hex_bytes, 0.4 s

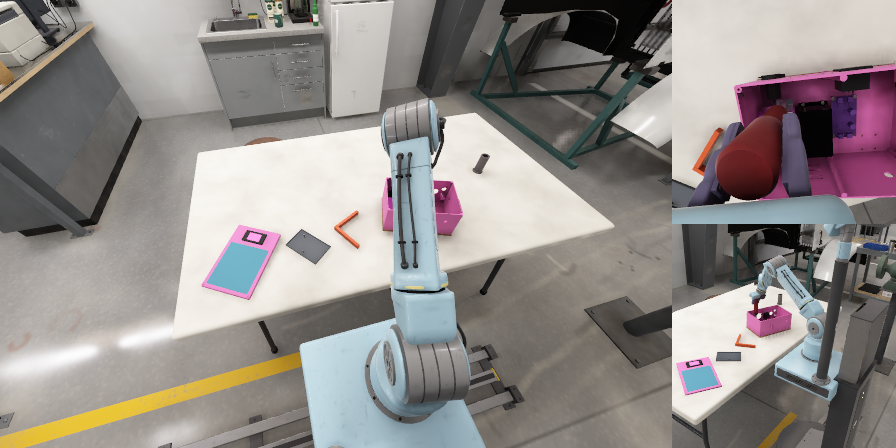R 271 603 757, 1 92 39, 100 -1 -1, 34. Base. Camera 1567, 0 78 63, 100 0 0

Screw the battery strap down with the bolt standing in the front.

7E280C836800800800A8D800800800
